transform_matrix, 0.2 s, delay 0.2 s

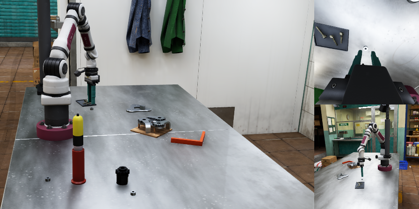R 179 334 809, 0 -1 -100, 37 -93 1, 28. Camera -17 -1705 1391, 25 93 -28, 97 -25 4
matrix: 0.930 0.369 0.002 0.179 0.369 -0.929 -0.013 0.334 -0.003 0.013 -1.000 0.809; gripper: 0.028

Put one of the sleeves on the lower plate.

matrix: 0.928 0.372 0.002 0.179 0.372 -0.928 0.001 0.338 0.002 0.000 -1.000 0.791
